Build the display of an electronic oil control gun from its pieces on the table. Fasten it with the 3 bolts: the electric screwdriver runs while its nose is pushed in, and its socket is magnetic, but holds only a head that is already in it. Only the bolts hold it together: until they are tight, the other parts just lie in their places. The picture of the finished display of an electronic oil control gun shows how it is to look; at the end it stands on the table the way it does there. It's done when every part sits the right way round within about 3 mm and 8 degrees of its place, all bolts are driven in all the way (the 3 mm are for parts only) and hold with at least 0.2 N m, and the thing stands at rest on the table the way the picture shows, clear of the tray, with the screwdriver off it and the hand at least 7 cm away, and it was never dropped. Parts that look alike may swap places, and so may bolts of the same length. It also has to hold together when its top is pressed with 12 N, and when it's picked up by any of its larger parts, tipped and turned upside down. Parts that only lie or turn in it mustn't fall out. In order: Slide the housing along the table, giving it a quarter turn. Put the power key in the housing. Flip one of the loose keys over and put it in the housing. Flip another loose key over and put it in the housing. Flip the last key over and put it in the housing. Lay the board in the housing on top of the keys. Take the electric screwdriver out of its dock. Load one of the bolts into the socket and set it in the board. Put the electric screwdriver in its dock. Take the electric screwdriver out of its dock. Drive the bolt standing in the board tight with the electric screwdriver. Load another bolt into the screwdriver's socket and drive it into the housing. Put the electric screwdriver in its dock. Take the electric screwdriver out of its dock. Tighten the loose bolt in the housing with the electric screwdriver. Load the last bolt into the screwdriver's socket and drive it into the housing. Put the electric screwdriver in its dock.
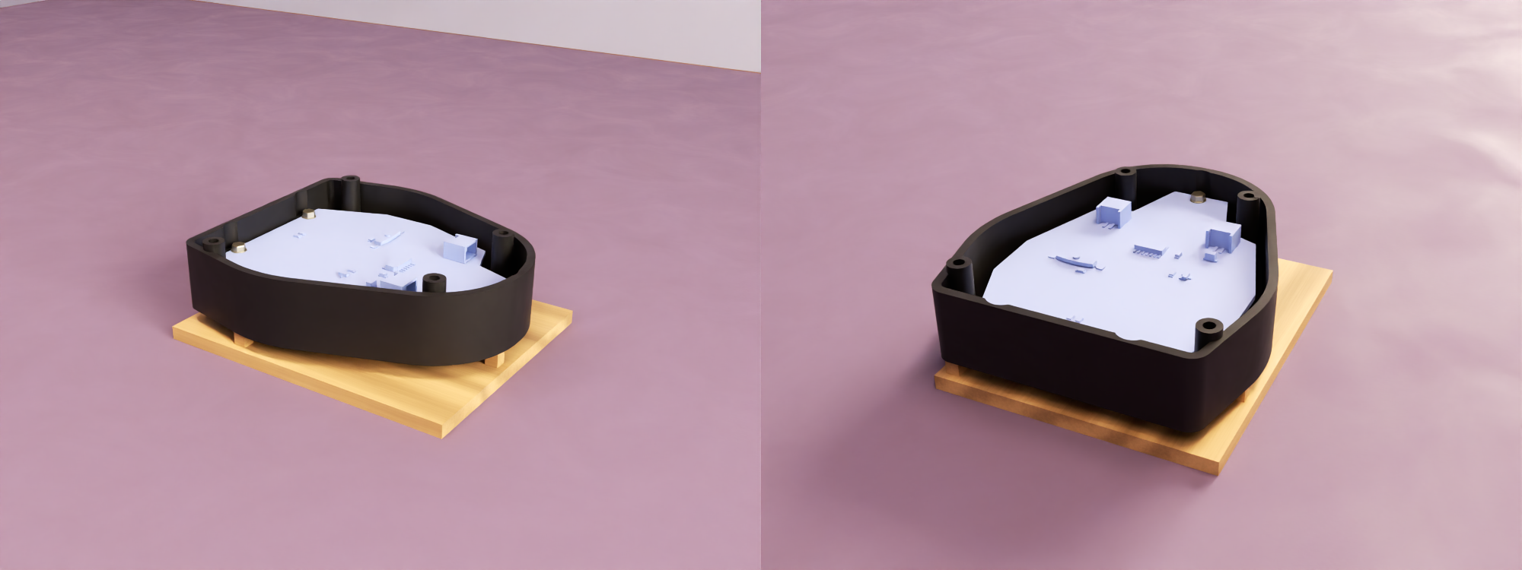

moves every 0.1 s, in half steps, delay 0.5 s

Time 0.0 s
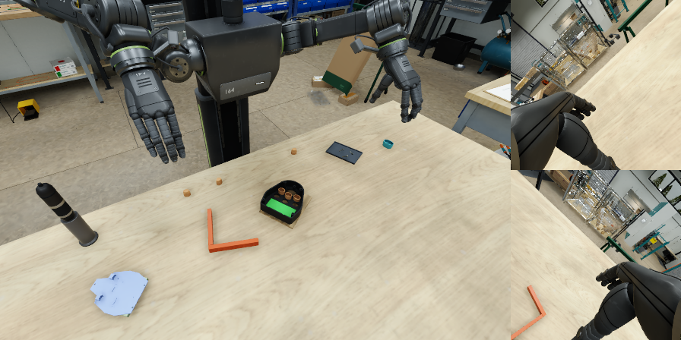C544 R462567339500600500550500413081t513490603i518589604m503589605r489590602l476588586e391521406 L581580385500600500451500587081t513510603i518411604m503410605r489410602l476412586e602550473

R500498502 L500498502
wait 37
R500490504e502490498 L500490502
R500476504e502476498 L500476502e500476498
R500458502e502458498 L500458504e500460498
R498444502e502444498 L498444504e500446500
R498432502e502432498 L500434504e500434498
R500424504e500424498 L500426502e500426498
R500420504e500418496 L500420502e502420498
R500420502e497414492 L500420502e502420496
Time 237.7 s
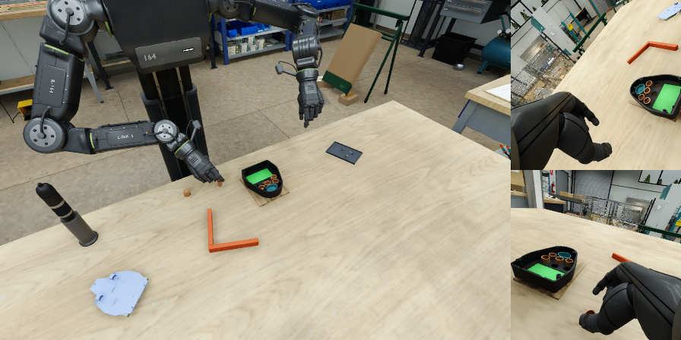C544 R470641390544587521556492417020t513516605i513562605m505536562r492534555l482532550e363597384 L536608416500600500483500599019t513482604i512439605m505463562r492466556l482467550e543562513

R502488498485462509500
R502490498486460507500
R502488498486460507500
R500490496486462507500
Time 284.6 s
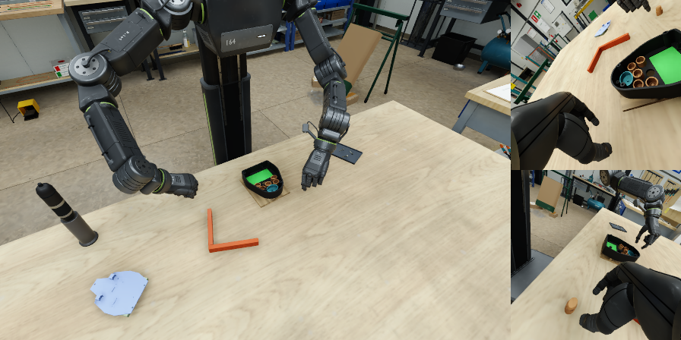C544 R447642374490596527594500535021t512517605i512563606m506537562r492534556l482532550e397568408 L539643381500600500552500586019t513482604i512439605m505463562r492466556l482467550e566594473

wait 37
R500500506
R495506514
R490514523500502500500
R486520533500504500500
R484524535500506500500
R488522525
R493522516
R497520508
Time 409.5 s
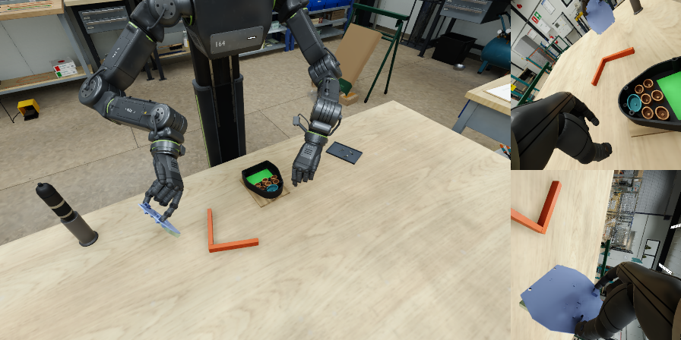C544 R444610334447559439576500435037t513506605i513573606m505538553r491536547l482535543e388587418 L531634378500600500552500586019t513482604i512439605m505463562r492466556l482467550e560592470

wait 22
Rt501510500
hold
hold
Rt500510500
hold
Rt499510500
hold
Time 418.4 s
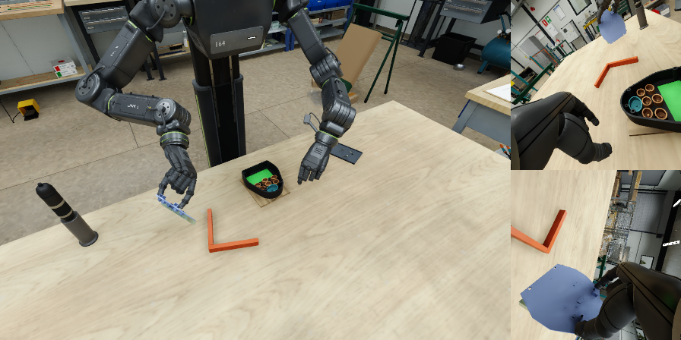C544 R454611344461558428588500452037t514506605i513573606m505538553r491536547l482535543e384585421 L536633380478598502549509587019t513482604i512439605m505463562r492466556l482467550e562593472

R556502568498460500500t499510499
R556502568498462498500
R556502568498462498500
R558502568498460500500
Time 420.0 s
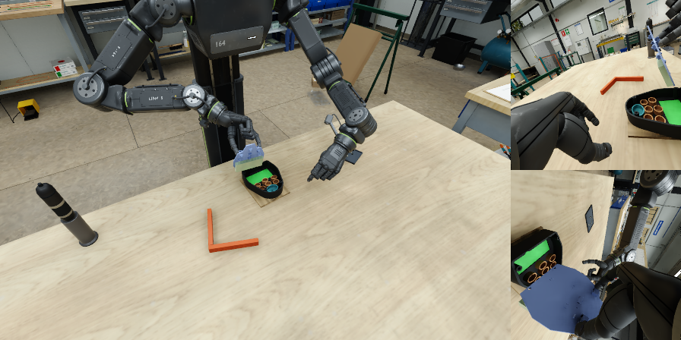C544 R497612391536553424590500543037t513506605i513573606m505538553r491536547l482535543e387585418 L541633381455589503543519588019t513482604i512439605m505463562r492466556l482467550e563593473

hold
R502500502t500510499i500491499
Rt499496500i499505500m500499510r500498508l501498507
hold
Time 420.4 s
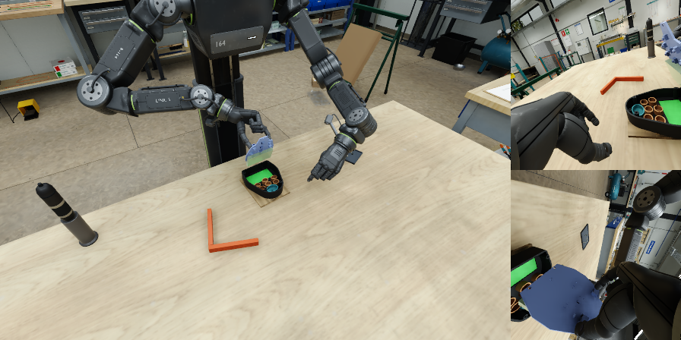C544 R502613397546553429584499554037t513506605i513573606m505538553r491536547l482535543e389585416 L541633381455589503543519588019t513482604i512439605m505463562r492466556l482467550e562593473

hold
hold
Rr500500501
hold
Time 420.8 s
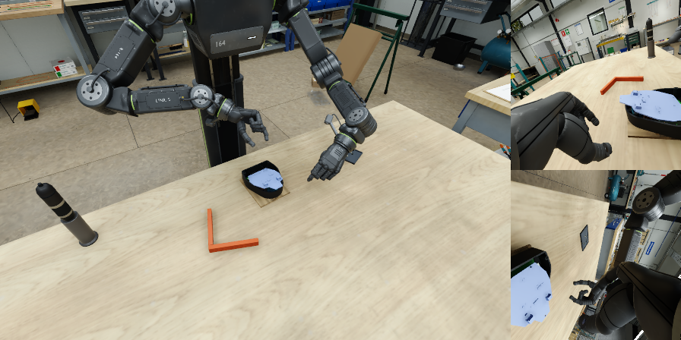C544 R502613397546553429584499554018t513518604i513560605m505538553r491536547l482535543e389585416 L541633381455589503543519588019t513482604i512439605m505463562r492466556l482467550e562593473

hold
hold
hold
hold
hold
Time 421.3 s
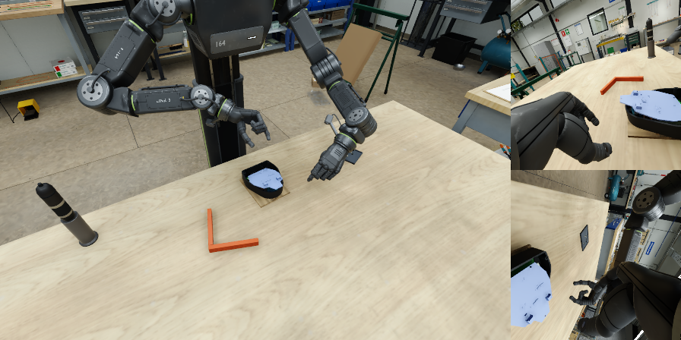C544 R502613397546553429584499554029t512511605i512568606m505537563r492534556l483533550e389585416 L541633381455589503543519588019t513482604i512439605m505463562r492466556l482467550e562593473

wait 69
R502504496506500504500t500494500i500505500
R509510485517500511500t500489500i500510500
R514518475527500518500i500509500
R516520469533500522500
R516522467535498522500
R516522467535498522500
R516522467535500522500
R518522469535500522500
R518522469537500524500
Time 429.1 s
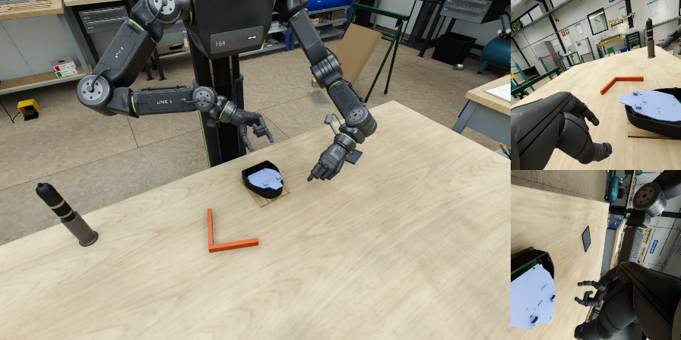C544 R504616394542564436584499554044t512501605i512578606m505537563r492534556l483533550e394582410 L541633381455589503543519588019t513482604i512439605m505463562r492466556l482467550e562593473

R520522467537498522500
R518522467535498522500
R518522469535500522500
R514516477527500518500
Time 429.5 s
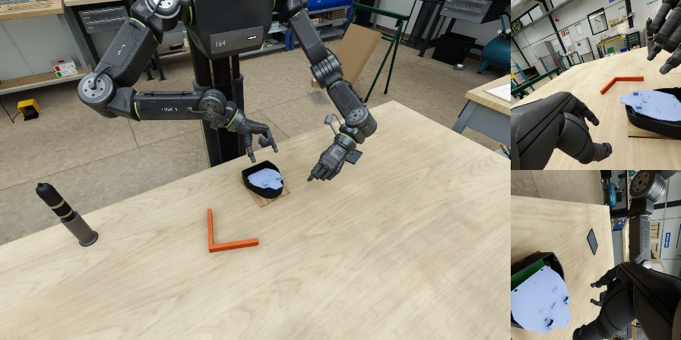C544 R506621388532581451584499555045t512500605i512578606m505537563r492534556l483533550e402578402 L541633381455589503543519588019t513482604i512439605m505463562r492466556l482467550e563593473

R509508489
hold
L498498504
R498500502500500500500
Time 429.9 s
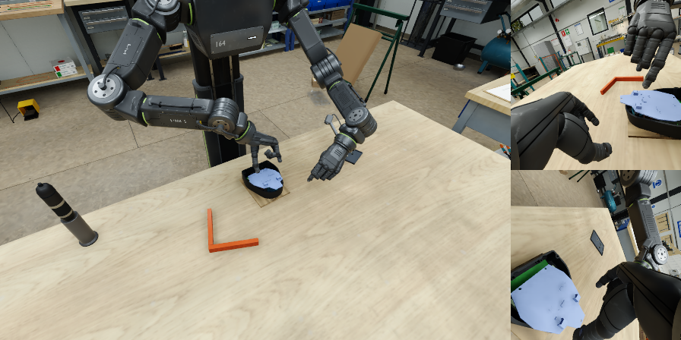C544 R509626383520594471583499555045t512500605i512578606m505537563r492534556l483533550e412577397 L541633381455589503543519588019t513482604i512439605m505463562r492466556l482467550e563593473

R500500502
hold
L500498502
hold
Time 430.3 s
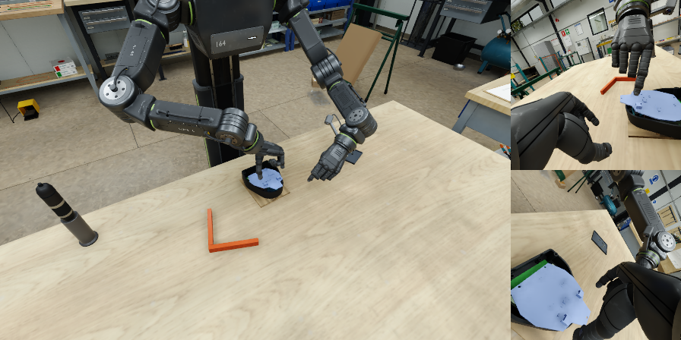C544 R511627380514597480583499555045t512500605i512578606m505537563r492534556l483533550e416578396 L541633381455589503543519588019t513482604i512439605m505463562r492466556l482467550e563593473

hold
hold
hold
hold
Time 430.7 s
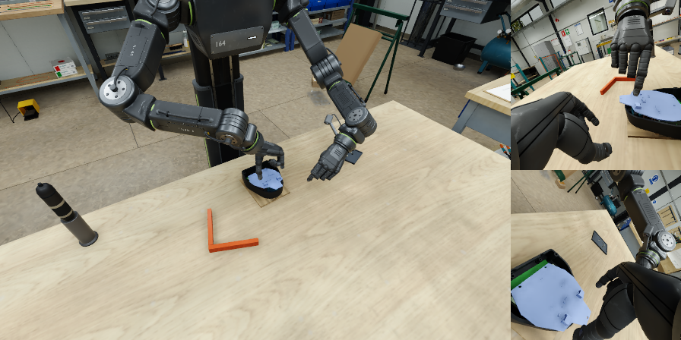C544 R511627380514597480583499555045t512500605i512578606m505537563r492534556l483533550e416578396 L541633381455589503543519588019t513482604i512439605m505463562r492466556l482467550e563593473

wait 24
R498508504
R498520506
R497530508
R497534508
R500528506
R500522504
R500518500
R502516500
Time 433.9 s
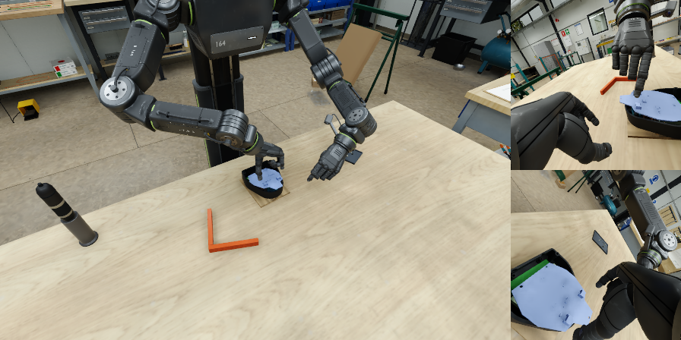C544 R511630381514597480583499555045t512500605i512578606m505537563r492534556l483533550e416579397 L541633381455589503543519588019t513482604i512439605m505463562r492466556l482467550e563593473

R502510500
hold
hold
Rt500502500i500499500
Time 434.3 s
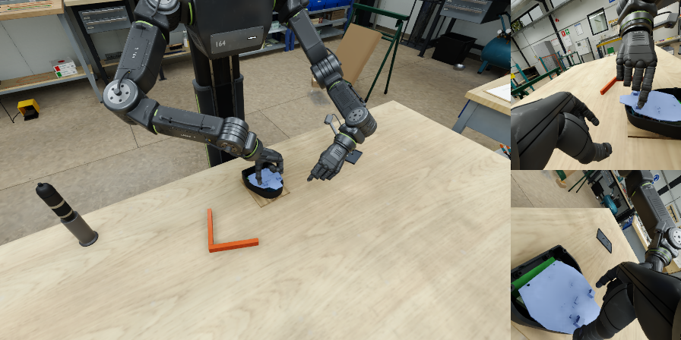C544 R510635381514597480583499555045t512500605i512578606m505537563r492534556l483533550e417581398 L541633381455589503543519588019t513482604i512439605m505463562r492466556l482467550e563593473

Rt500507500i500493500
Rt500503500i501500500
Rt501505500i501495500m500500499r500500499l500500499
Rt501510500i501490500m500500497r500500497l500500498
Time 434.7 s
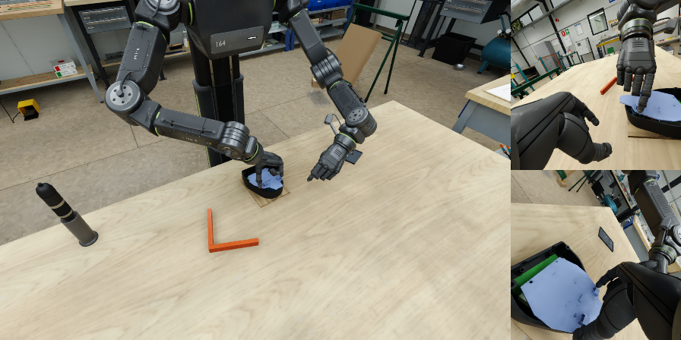C544 R511637381514597480583499555045t512500605i512578606m505537563r492534556l483533550e418582398 L541633381455589503543519588019t513482604i512439605m505463562r492466556l482467550e563593473

Rt500510500
Rt500511500i500490500m500500497l500500498
Rm500500497r500500498l500500498
Ri500490500r500500498
Rm500500497r500500498l500500498
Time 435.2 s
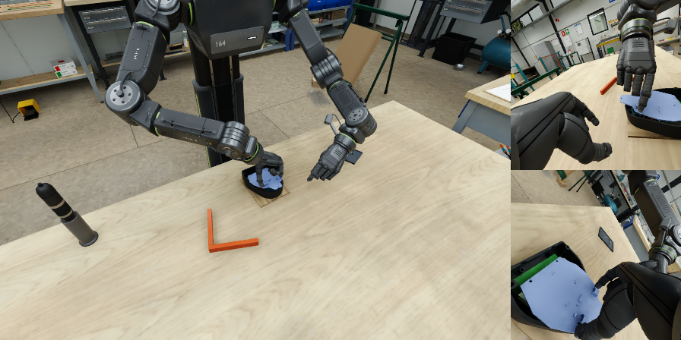C544 R511637381514597480583499555037t513505605i513573606m505537562r492534554l483533549e418582398 L541633381455589503543519588019t513482604i512439605m505463562r492466556l482467550e563593473

Rr500500498
Rm500500498r500500498l500501498
Rm500500498r500501498
Rm500500498r500501498l500501498
Rm500500498
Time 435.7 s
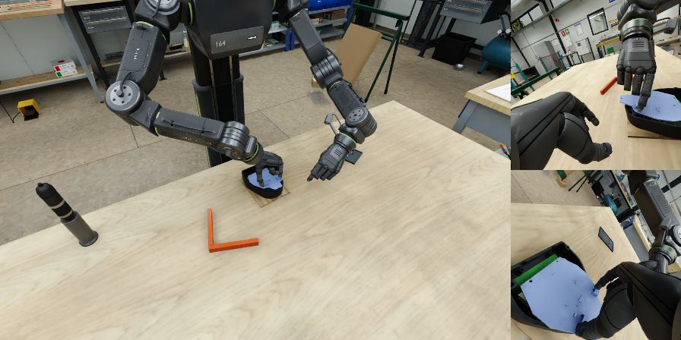C544 R511637381514597480583499555036t512506605i513573606m505537557r492534551l482533546e418582398 L541633381455589503543519588019t513482604i512439605m505463562r492466556l482467550e563593473

Rm500501498r500501499l500501499
Rr500501499
hold
Rr500501499
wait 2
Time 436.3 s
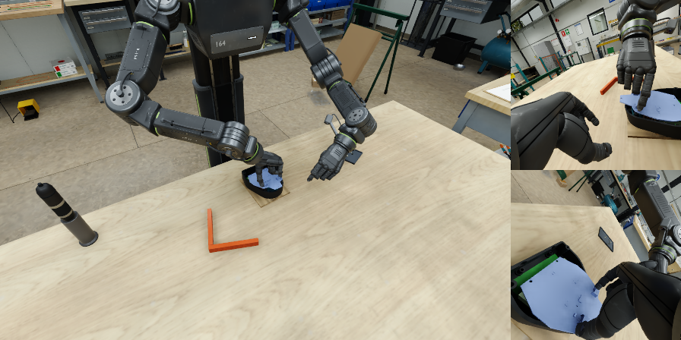C544 R511637381514597480583499555037t512506605i513573606m505538553r492535548l482535543e418582398 L541633381455589503543519588019t513482604i512439605m505463562r492466556l482467550e563593473

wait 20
Rt500510500
hold
hold
Rt500510499
hold
hold
Ri501489500
hold
hold
hold
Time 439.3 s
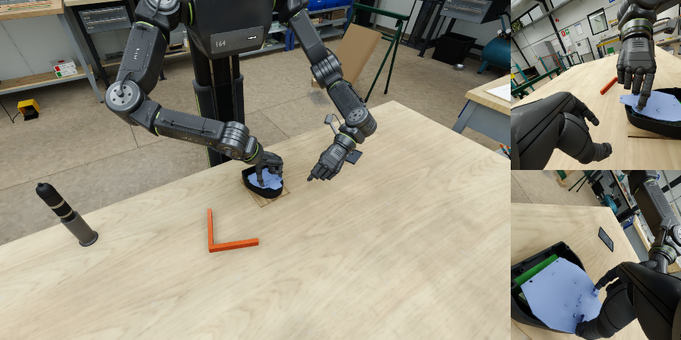C544 R511637381514597480583499555037t512506604i512573606m505538552r492536547l482535543e418582398 L541633381455589503543519588019t513482604i512439605m505463562r492466556l482467550e563593473

hold
hold
hold
hold
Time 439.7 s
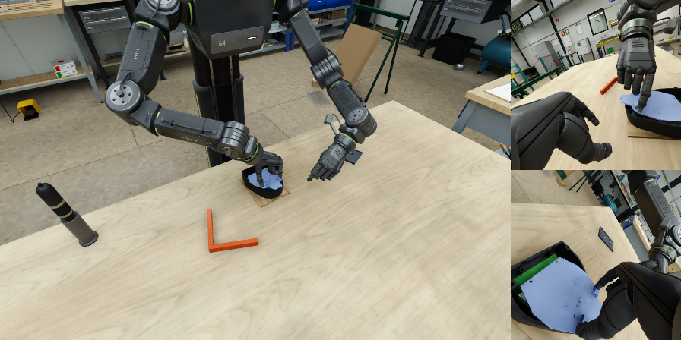C544 R511637381514597480583499555037t512506604i513573606m505538552r492536547l482535543e418582398 L541633381455589503543519588019t513482604i512439605m505463562r492466556l482467550e563593473

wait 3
Rt500507500i501493500
Rt500502500i500498500
Rt500499500i500501500
Rt500499500i500501500
Rt500498500i500502500
Rt500497500i500502500
Ri500502500
Rt500497500i500501500m500499504r500499503l500499502
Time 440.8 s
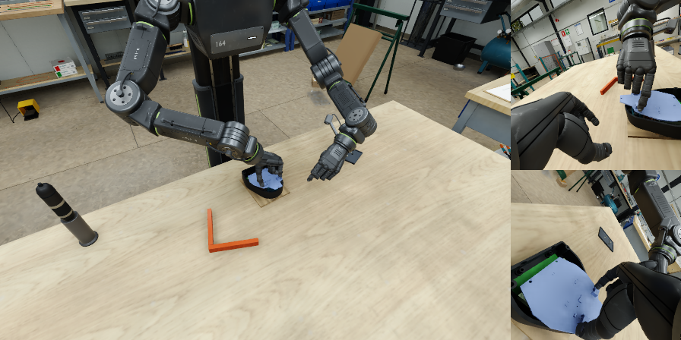C544 R511637381514597480583499555038t512505604i513574606m505538552r492536547l482535543e418582398 L541633381455589503543519588019t513482604i512439605m505463562r492466556l482467550e563593473

Rm500498506l501498503
R500500500m500499507r500499506l500498504
Rt501500500i500501500m500500505r500499504e504496496
Rm500500504r500500503
R500500502r500499503l500500503
R500500502
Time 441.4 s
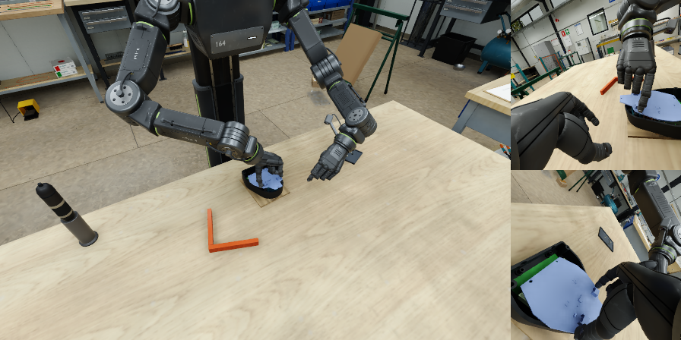C544 R511637381514597480583499555043t512501604i513577606m505537555r492535548l482534544e418582398 L541633381455589503543519588019t513482604i512439605m505463562r492466556l482467550e563593473

hold
hold
hold
hold
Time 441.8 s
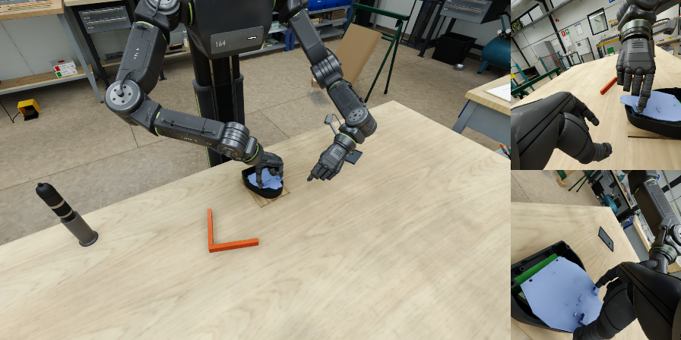C544 R511637381514597480583499555044t513501604i513577606m505536561r492534553l482533547e418581398 L541633381455589503543519588019t513482604i512439605m505463562r492466556l482467550e563593473

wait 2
Rt500504500i500498499
Rt500505500i500492499
Rt500505500i500496500
Rt500505500i500500501
Rt500505500i500501500
Rt500502500i500495500
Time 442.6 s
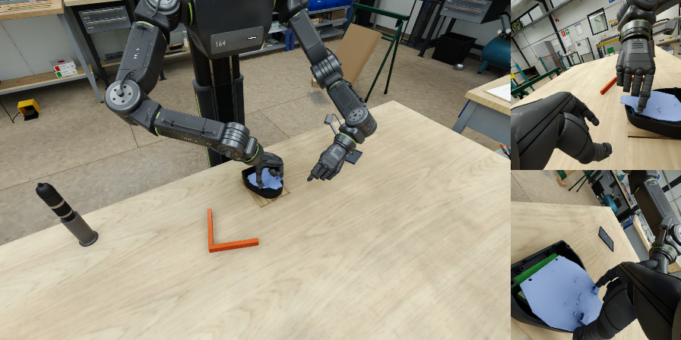C544 R511637381514597480583499555044t513501604i513577606m505536562r492533555l482533550e418581398 L541633381455589503543519588019t513482604i512439605m505463562r492466556l482467550e563593473

Rt500505501i500488500m500500499r500501498l501500499
Rt501509500i501485499m500500497r500500497l501500498
Ri501488500
Rt500512500m500500497r500500498l500500498
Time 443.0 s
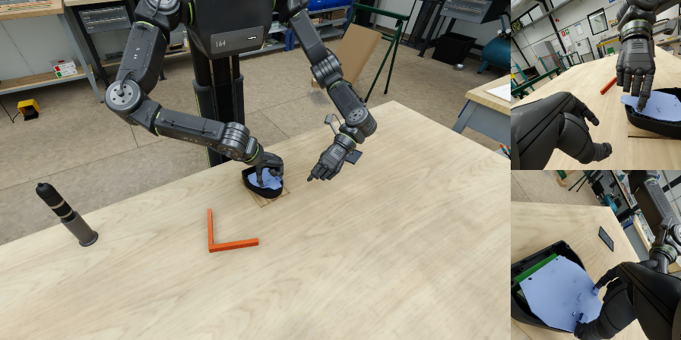C544 R511637381514597480583499555038t513505604i513575606m505536562r492533555l482533550e418581398 L541633381455589503543519588019t513482604i512439605m505463562r492466556l482467550e563593473

Rm500500497r500500498l500500498
Rr500500498
Rm500500497r500500498l501501498
Rt500511499r500500498
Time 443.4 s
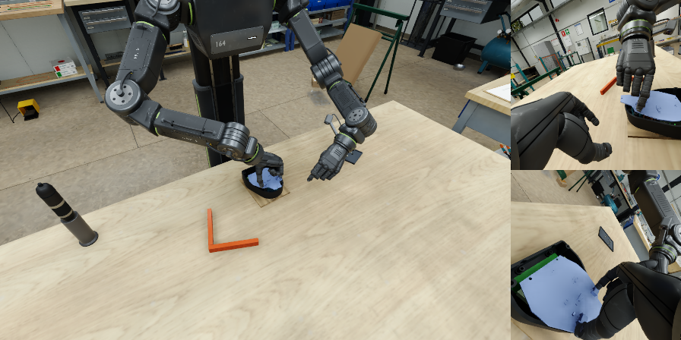C544 R511637381514597480583499555037t513505605i512572605m505536560r492534553l483533548e418581398 L541633381455589503543519588019t513482604i512439605m505463562r492466556l482467550e563593473

Rm500500497r500500498l500500498
Rr500501498l500500498
Rt500511500m500501498
Rl500501499
Rm500501499r499501499
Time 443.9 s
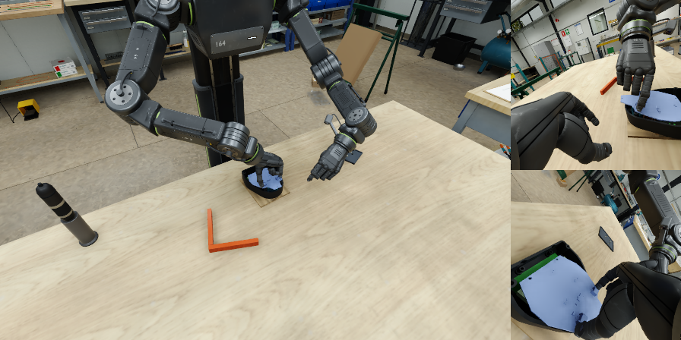C544 R511637381514597480583499555037t513505605i513573606m505536555r492534550l483534545e418581398 L541633381455589503543519588019t513482604i512439605m505463562r492466556l482467550e563593473

hold
Rl500501500
Rr500501499
hold
hold
hold
hold
hold
hold
hold
hold
hold
hold
hold
Rt499511500
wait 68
R498496506494500496500
R495492510489500491500
R493488512481500487500
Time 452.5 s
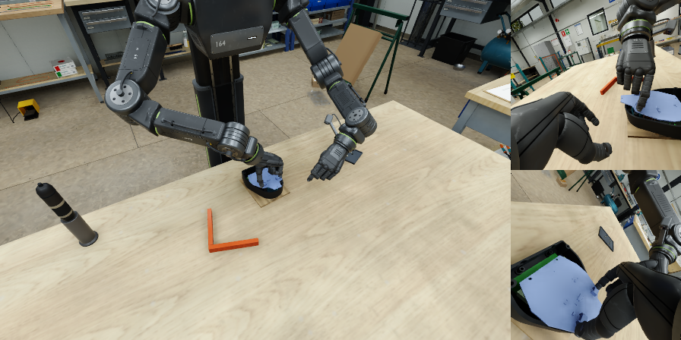C544 R511637381514597480583499555037t513505605i513572606m505538552r492536547l482535543e418581398 L541633381455589503543519588019t513482604i512439605m505463562r492466556l482467550e563593473

R491488513477500484500t501511499
R491488515475500484500
R491488517475500484500
R489486519475500484500
R489484519475500484500
R487484521475500484500
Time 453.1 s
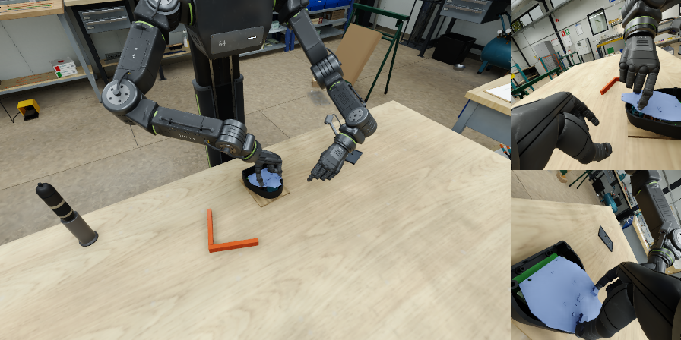C544 R510636382519594472583499555037t512505605i513572606m505538552r492536547l482535543e413581399 L541633381455589503543519588019t513482604i512439605m505463562r492466556l482467550e563593473

R486486523473500484500
R486486523473500482500
R488488523475500482500
R488488525475500482500
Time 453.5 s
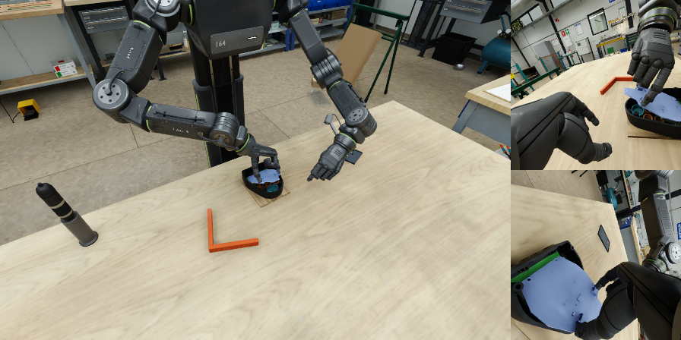C544 R509634384528586458583500555037t513505604i513572606m505538552r492536547l482535543e406582402 L541633381455589503543519588019t513482604i512439605m505463562r492466556l482467550e563593473

R486490525475500484500t501511500
R486490525475500484500
R489492521477500486500
R491494515485500491500
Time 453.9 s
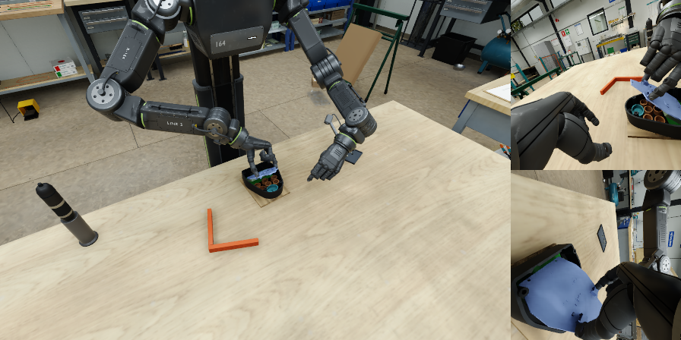C544 R507631387536575445584500555037t513505604i513572606m505538552r492536547l482535543e399584407 L541633381455589503543519588019t513482604i512439605m505463562r492466556l482467550e563593473

R495496510
R498498504496500498500
hold
hold
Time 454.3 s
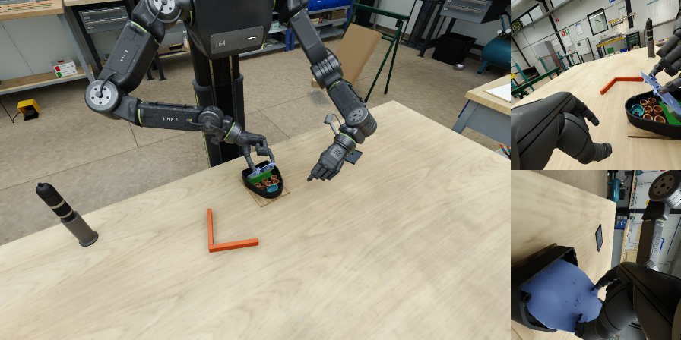C544 R505629390543562435584500555037t513505604i513572606m505538552r492536547l482535543e394588415 L541633381455589503543519588019t513482604i512439605m505463562r492466556l482467550e563593473

hold
hold
hold
hold
